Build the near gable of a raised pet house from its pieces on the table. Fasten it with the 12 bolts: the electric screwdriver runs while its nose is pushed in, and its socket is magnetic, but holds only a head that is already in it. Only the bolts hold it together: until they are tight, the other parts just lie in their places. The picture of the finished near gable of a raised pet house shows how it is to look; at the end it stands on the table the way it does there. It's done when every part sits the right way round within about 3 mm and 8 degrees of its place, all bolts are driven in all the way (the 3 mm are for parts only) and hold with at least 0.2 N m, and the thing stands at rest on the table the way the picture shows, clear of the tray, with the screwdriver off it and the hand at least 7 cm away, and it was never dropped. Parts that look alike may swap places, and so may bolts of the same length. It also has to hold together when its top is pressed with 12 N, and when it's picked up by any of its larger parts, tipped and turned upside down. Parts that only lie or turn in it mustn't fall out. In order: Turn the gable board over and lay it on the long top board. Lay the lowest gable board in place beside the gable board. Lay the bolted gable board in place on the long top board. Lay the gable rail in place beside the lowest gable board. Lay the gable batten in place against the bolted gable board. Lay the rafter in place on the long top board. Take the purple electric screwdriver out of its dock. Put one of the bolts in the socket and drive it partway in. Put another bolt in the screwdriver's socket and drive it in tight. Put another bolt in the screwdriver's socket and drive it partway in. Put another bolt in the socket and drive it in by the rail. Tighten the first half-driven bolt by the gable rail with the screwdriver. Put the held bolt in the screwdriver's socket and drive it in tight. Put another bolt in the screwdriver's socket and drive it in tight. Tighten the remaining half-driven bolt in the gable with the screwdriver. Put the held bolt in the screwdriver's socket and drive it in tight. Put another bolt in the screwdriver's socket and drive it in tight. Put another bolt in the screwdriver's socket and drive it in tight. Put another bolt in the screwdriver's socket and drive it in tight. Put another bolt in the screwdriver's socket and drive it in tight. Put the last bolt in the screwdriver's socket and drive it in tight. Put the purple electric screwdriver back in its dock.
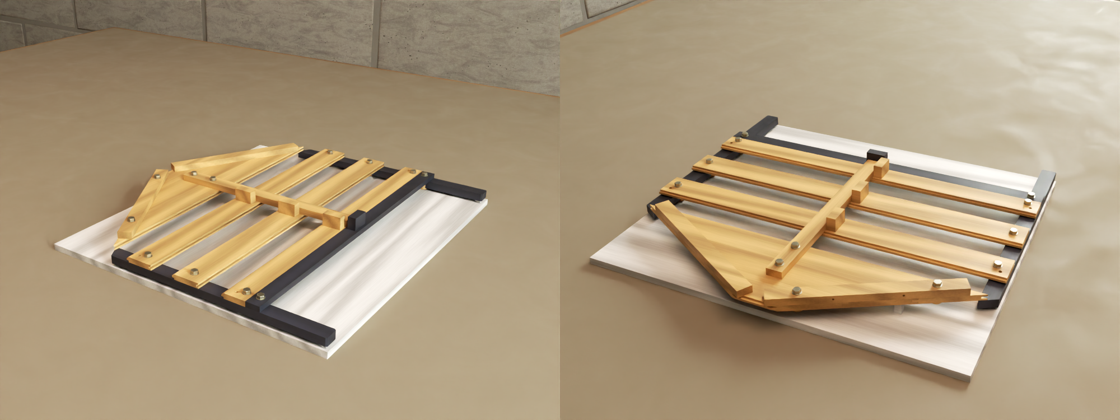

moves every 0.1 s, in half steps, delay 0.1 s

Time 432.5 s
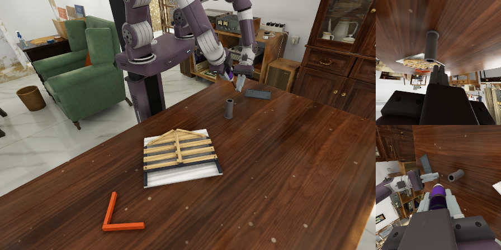C539 R539594454542575552465566433035e479498452 L557629477469571436585491449002e551525528

hold
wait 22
R502502503
R508514507
R510520510
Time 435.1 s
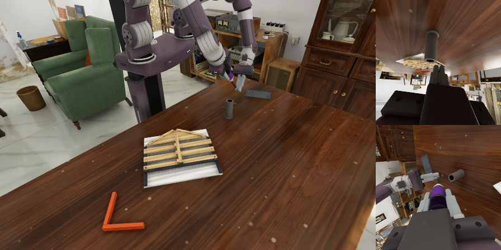C539 R540595454542575552465566433035e480499451 L557629477469571436585491449002e551525528

R508518511
R504512509
R502506506
R500502503
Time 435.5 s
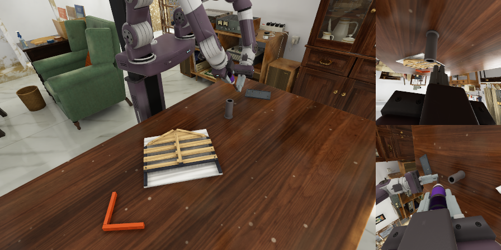C539 R542599456542575552465566434035e482502451 L557629477469571436585491449002e551525528

R498502504
R499502506 L497496500
R499500508
R499498508
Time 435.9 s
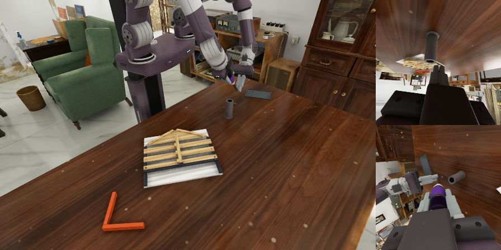C539 R542600456542575552465566434035e482502451 L557629477469571437585491449002e551525528

R500496507
R502496506
R500496507
R500498510
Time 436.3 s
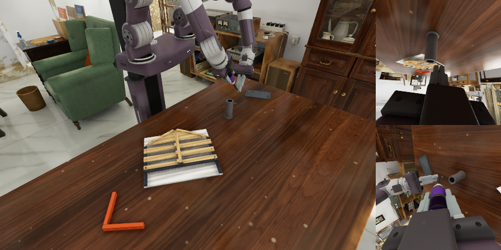C539 R542599457542575551464565433035e482501452 L557629477469571437585491449002e551525528

R501502512
R501506512
R502506509
R500506507
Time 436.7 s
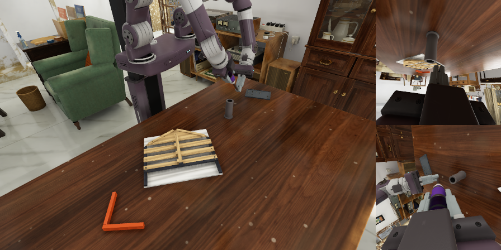C539 R542600458542575551465565433035e483502452 L558629478469571437585492449002e551525528

hold
R498500504
R497494500
R496494498
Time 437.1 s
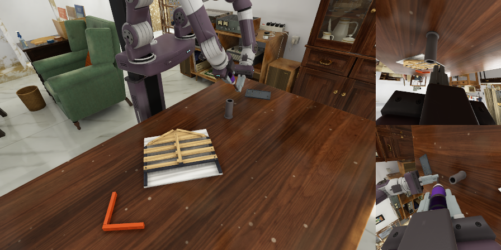C539 R542600458542575551465566433035e483502452 L557629477469571437585492449002e551525528

hold
hold
hold
hold
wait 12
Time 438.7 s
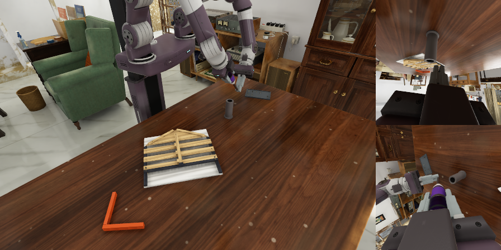C539 R542600457542575552465566434035e482502452 L557629477469571437585491449002e551525528

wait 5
L497498500498500501514
L497498500498500501512
hold
hold
R497496500
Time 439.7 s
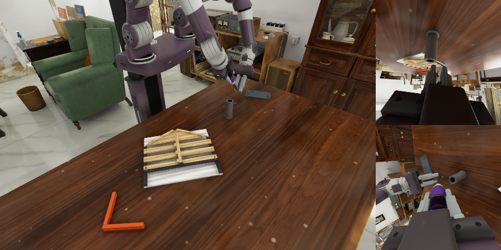C539 R542600458542575552465566433035e483502452 L557629477469570436585492449014e551525528

R488484491 L503502510505500496500
R479468479 L511508522510498493500
R478470464494504502500 L519510528513496490500
R482486453486508505500 L523512530514496489500
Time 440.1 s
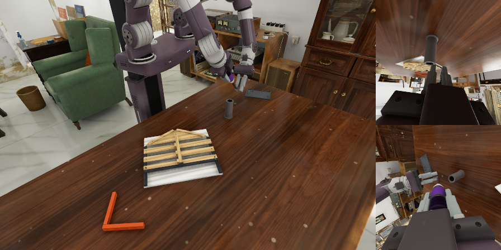C539 R539596453542576550464565433035e479499451 L560630480473575440586491449014e551524529

R482504441480512510500 L533516537516492485500
R482516426474516515500 L546522551521488481500
R478524421472516519500 L555526566526486478500
R474522419471516522500 L561528577532486476500
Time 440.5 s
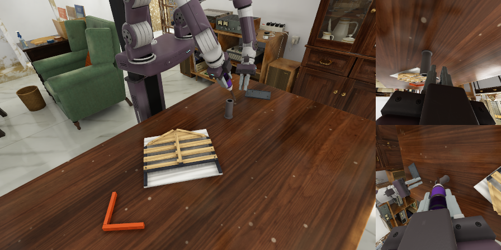C539 R535599438537587532450548427035e478497450 L569635491487586450588487454014e552522532

R470522417473514523500 L559528584536486478500
R465522418474512522500 L555528589538486481500
R462522421475512524500 L549524591541488484500
R459518426479512526500 L542520591540490487500
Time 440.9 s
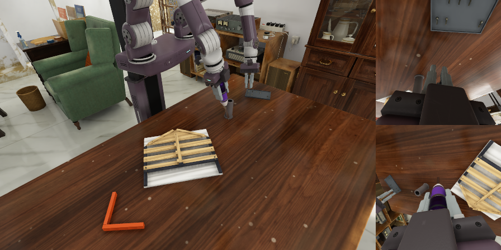C539 R528605421523597512437524426035e479498446 L582641509503597474590486459014e555521535

R462520436483510523500 L531518584536492491500
R464520449486506521500 L523518570531494494500
R467522457489504518500 L517518562528496497500
R471524462489504516500 L517520565526496498500
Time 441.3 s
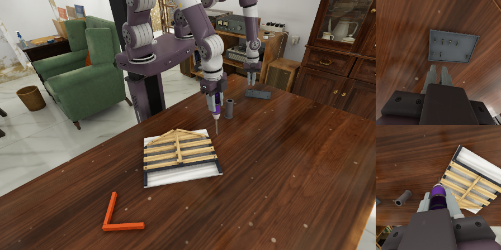C539 R520610410507600502431506428035e481502442 L588645524508600496591491460014e560522535

R479530476493504510500 L517530575530496500500
R489530488 L517540575531496501500
R498520497498500501500 L512538549520496500500
R499508498498500501500 L503530523510498500500
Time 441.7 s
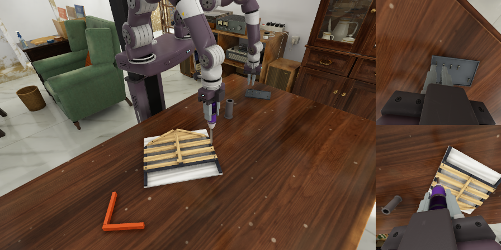C539 R518616406502600499430501429035e483506439 L591653537506599513592499462014e563531537

R497502500 L499520508
L498510504
L497506502
hold
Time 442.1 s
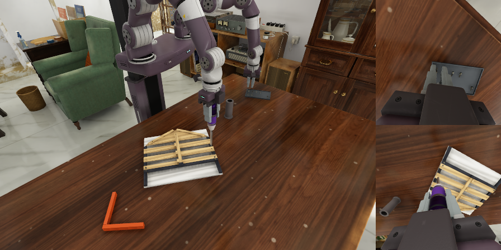C539 R518617406502600499430500429035e484507439 L591656538506599515592500462014e564534537

hold
L500498500
hold
hold
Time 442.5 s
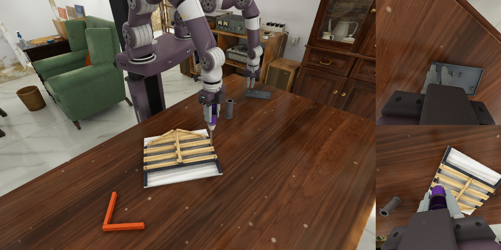C539 R518617406502600499430500429035e484507439 L591656538506599515592500462014e564534537

hold
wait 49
R498498501
R500502500
R502504499
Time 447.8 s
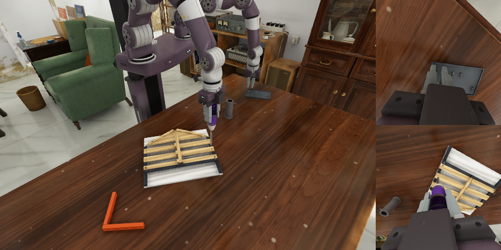C539 R518617406502600499430500429035e484507439 L591656538506599515592500462014e564534537

R500506500
R500504503
R500502503
hold
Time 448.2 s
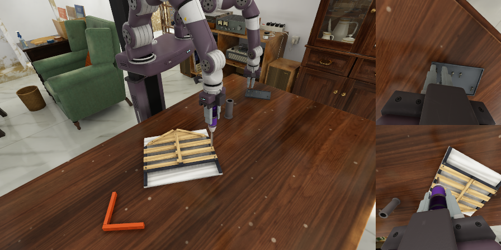C539 R518619405502600499430500429035e485509438 L591656538506599515592500462014e564534537

R498498501
hold
R497498502
R497498502
R498498501
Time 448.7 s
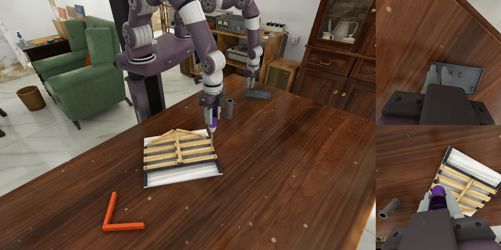C539 R518620406502600499430500429035e485509438 L591656538506599515592500462014e564534537

R498498501
R498498501
R498498501
R498498501
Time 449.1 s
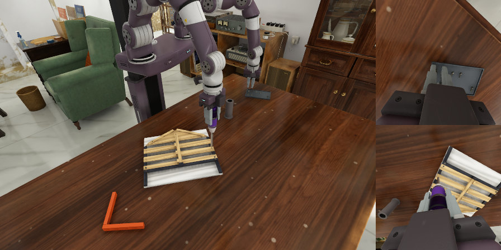C539 R518620405502600499430500429035e485509438 L591656538506599515592500462014e564534537

R498498501
R498498501
R498498501
R498500501
R498502501
R498496501
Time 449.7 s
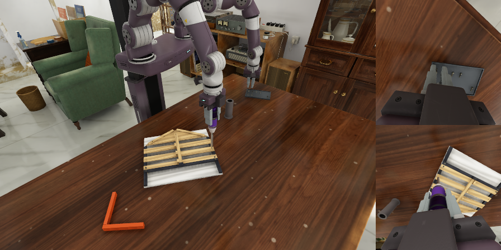C539 R518620406502600499430500429035e485509438 L591656538506599515592500462014e564534537

hold
hold
hold
hold
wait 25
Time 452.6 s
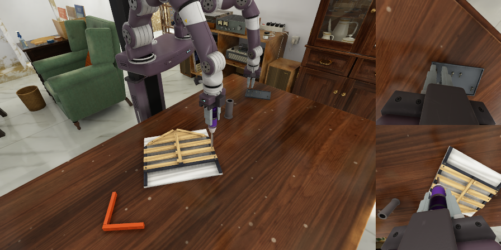C539 R518620405502600499430500429035e485509438 L591656538506599515592500462014e564534537

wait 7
R498498501
hold
R498500501
hold
R498502501
R498504501
R498496501
hold
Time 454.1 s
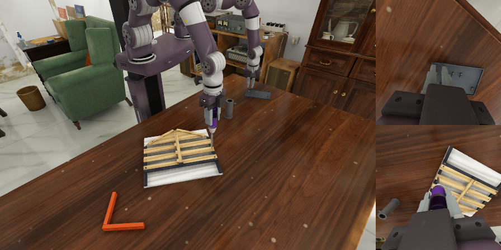C539 R518620406502600499430500429035e485509438 L591656538506599515592500462014e564534537

hold
hold
hold
hold
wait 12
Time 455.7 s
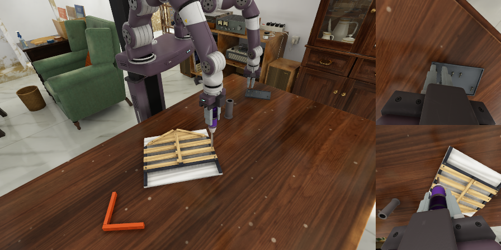C539 R518620406502600499430500429035e485509438 L591656538506599515592500462014e564534537

hold
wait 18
R498498501
R497500500
hold
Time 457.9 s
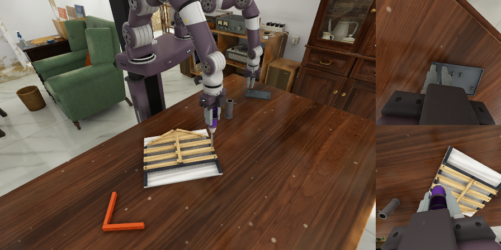C539 R518620405502600499430500429035e485509438 L591656538506599515592500462014e564534537

R494500499
hold
hold
hold
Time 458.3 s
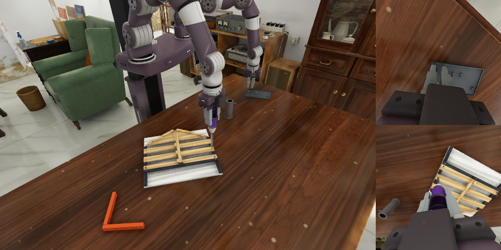C539 R518620405502600499430501429035e485509438 L591656538506599515592500462014e564534537

hold
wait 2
R500502500
hold
hold
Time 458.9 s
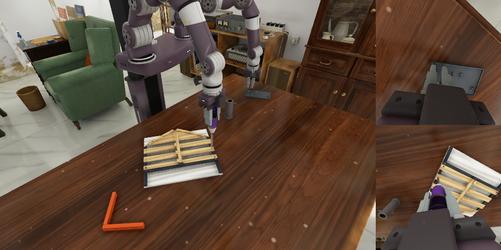C539 R518620405502600499430501429035e485510438 L591656538506599515592500462014e564534537

R498504501
hold
R498496501
hold
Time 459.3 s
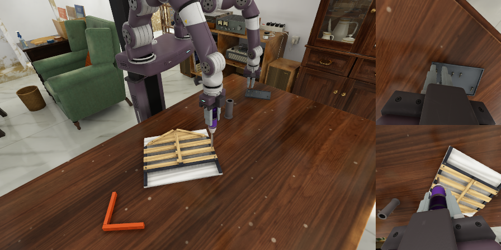C539 R518620406502600499430500429035e485509438 L591656538506599515592500462014e564534537

hold
hold
hold
R498494501
hold
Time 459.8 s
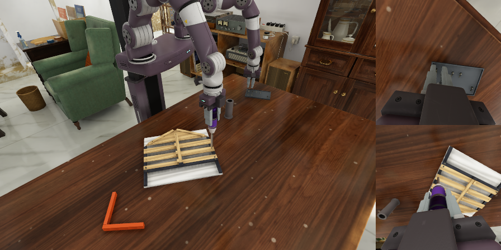C539 R518621405502600499430500429035e485510438 L591656538506599515592500462014e564534537

hold
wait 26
R498494501
hold
hold
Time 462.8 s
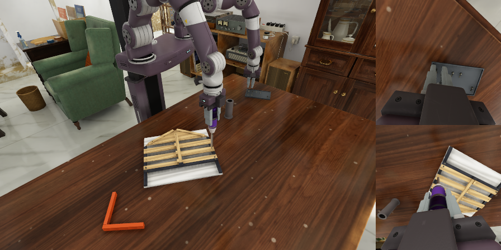C539 R518620405502600499430500429035e485509438 L591656538506599515592500462014e564534537

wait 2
R498498501
hold
R498498501
hold
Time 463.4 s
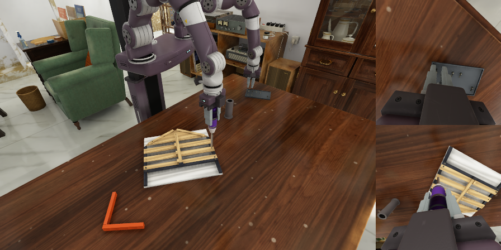C539 R518621405502600499430500429035e485510438 L591656538506599515592500462014e564534537

R497498502
hold
R498498501
hold
R498498501
R498498501
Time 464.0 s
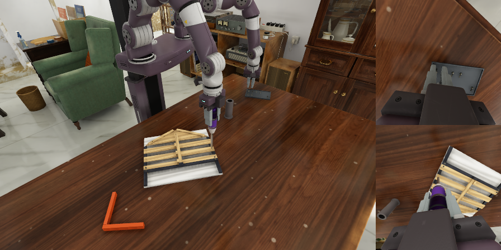C539 R518621405502600499430500429035e485510438 L591656538506599515592500462014e564534537

R498498501
R498498501
R498498501
R498500501
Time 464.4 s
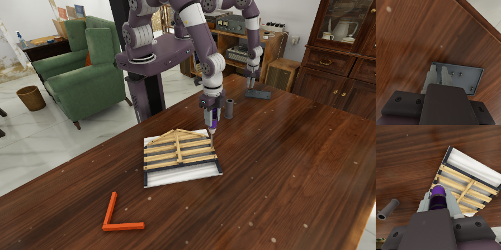C539 R518622405502600499430500429035e485510438 L591656538506599515592500462014e564534537

hold
hold
R497498502
hold
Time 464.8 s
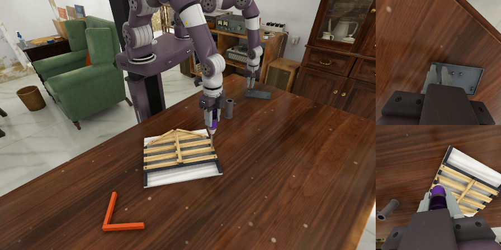C539 R518622405502600499430500429035e485510437 L591656538506599515592500462014e564534537

R498500501
R498502501
hold
hold
